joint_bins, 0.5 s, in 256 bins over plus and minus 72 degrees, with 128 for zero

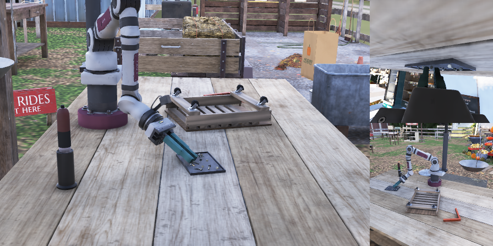R joints 65 58 124 129 72 -22, 299 -379 19, 72 -48 -50, 55 83 0, 10. Camera 271 -1607 475, 1 96 -28, 100 0 2

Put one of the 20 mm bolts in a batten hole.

128 128 128 128 128 128 21
